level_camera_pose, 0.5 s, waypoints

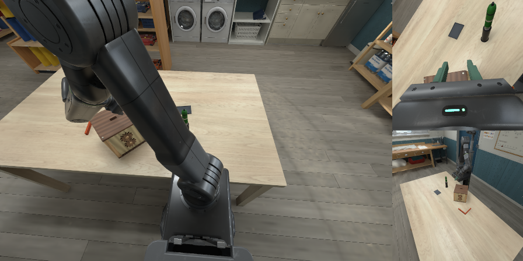R -286 464 484, 37 77 51, 60 22 -77, 46. Base. Camera 742, 0 80 59, 100 0 0
R428616371537577551560522423046 B500500500

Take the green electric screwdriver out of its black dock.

R471619376514598511525508403046
